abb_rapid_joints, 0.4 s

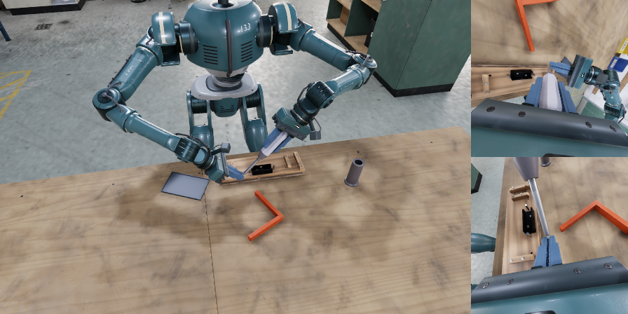R joints 69 38 -88 91 -69 45 -55, 480 -24 74, 1 73 -68, 100 0 1, 2. L joints 74 43 -70 98 -78 70 51, 480 77 191, 1 -60 -80, 0 -80 60, 29. Torso joints 352. Base. Camera 1138 -128 819, -70 10 -70, 16 99 -2
T_ROB_R: MoveAbsJ [69.3,37.8,-88.1,90.6,-69.0,44.8,-54.8], vmax, fine, tool0;
T_ROB_R: g_MoveTo 1.8;
T_ROB_L: MoveAbsJ [73.8,42.9,-69.9,98.5,-78.1,70.4,51.0], vmax, fine, tool0;
T_ROB_L: g_MoveTo 29.2;
Set_torso [351.5];
Set_base [0.0,0.0,0.0];

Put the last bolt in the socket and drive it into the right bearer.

T_ROB_R: MoveAbsJ [69.3,37.9,-88.0,90.6,-68.9,44.8,-54.9], vmax, fine, tool0;
T_ROB_R: g_MoveTo 0.0;
T_ROB_L: MoveAbsJ [73.6,42.7,-70.0,98.5,-78.3,70.1,51.2], vmax, fine, tool0;
T_ROB_L: g_MoveTo 0.3;
Set_base [0.0,-0.1,0.0];
